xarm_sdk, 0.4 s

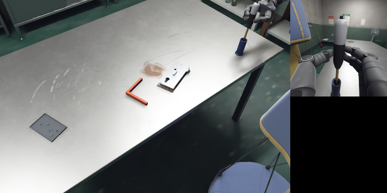R 655 -221 236, -30 95 -4, 96 30 1, 26, tips 0 -25 176, 15 24 177, -15 24 177. Base. Camera -160 838 997, 58 -30 -76, -46 -89 0
arm.set_servo_cartesian([654.9, -220.6, 236.0, 172.9, -87.4, 114.3])
arm.set_gripper_position(147)
arm.move_thumb(0.0, -24.5, 175.8)
arm.move_index(15.2, 24.2, 177.2)
arm.move_middle(-15.2, 24.3, 177.4)
base.move(0.0, 0.0, 0.0)

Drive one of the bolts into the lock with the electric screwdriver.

arm.set_servo_cartesian([654.7, -221.2, 278.4, 171.6, -87.7, 115.7])
arm.set_gripper_position(66)
arm.move_thumb(0.0, 3.6, 163.7)
arm.move_index(15.2, 2.0, 168.9)
arm.move_middle(-15.2, 0.5, 167.7)
base.move(0.0, -0.1, 0.0)
